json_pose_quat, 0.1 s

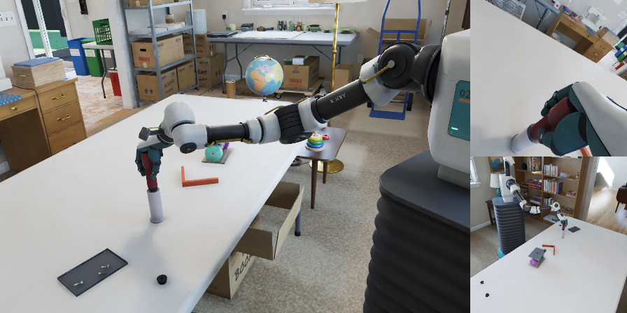R 444 -688 167, 12 -4 -99, 26 -96 7, 21, tips 16 31 124, 23 64 125, 6 70 125, -10 43 56, -22 42 51. Base. Camera 806 277 682, -52 -74 -43, -81 59 -4
{"arm": {"position": [0.444, -0.688, 0.167], "rotation": [0.029, 0.989, 0.133, 0.056], "gripper": 0.021, "thumb": [0.016, 0.031, 0.124], "index": [0.023, 0.064, 0.125], "middle": [0.006, 0.070, 0.125], "ring": [-0.010, 0.043, 0.056], "little": [-0.022, 0.042, 0.051]}, "base": [0.000, 0.000, 0.000]}

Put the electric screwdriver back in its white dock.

{"arm": {"position": [0.442, -0.688, 0.168], "rotation": [0.028, 0.989, 0.132, 0.055], "gripper": 0.006, "thumb": [0.015, 0.050, 0.117], "index": [0.023, 0.061, 0.124], "middle": [0.006, 0.055, 0.119], "little": [-0.021, 0.041, 0.051]}}
